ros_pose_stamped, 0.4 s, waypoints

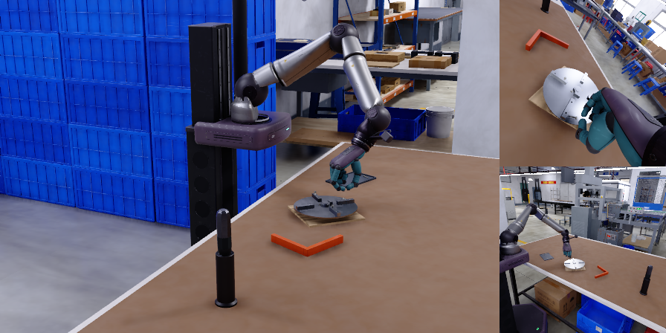R 474 -214 47, 5 -7 -100, -69 -72 2, 0, tips 17 37 106, 18 57 108, 6 43 74, -10 40 66, -21 39 59. Base. Camera 1054 -1987 682, -43 86 -29, 89 45 -1
pose: {position: {x: 0.4735, y: -0.2142, z: 0.0467}, orientation: {x: 0.927, y: -0.372, z: 0.037, w: 0.025}}
gripper: {position: 0.0000}
thumb: {thumb_x: 0.0171, thumb_y: 0.0372, thumb_z: 0.1063}
index: {index_x: 0.0185, index_y: 0.0568, index_z: 0.1079}
middle: {middle_x: 0.0062, middle_y: 0.0434, middle_z: 0.0739}
ring: {ring_x: -0.0102, ring_y: 0.0404, ring_z: 0.0658}
little: {little_x: -0.0213, little_y: 0.0391, little_z: 0.0593}
base: {forward: 0.0000, left: 0.0000, turn_left: 0.000}

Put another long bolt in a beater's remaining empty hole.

pose: {position: {x: 0.4752, y: -0.2131, z: 0.0345}, orientation: {x: 0.924, y: -0.378, z: 0.043, w: 0.024}}
thumb: {thumb_x: 0.0171, thumb_y: 0.0377, thumb_z: 0.1063}
index: {index_x: 0.0183, index_y: 0.0565, index_z: 0.1074}
middle: {middle_x: 0.0062, middle_y: 0.0436, middle_z: 0.0732}
ring: {ring_x: -0.0102, ring_y: 0.0399, ring_z: 0.0657}
little: {little_x: -0.0212, little_y: 0.0391, little_z: 0.0594}
base: {forward: 0.0000, left: 0.0003, turn_left: 0.000}
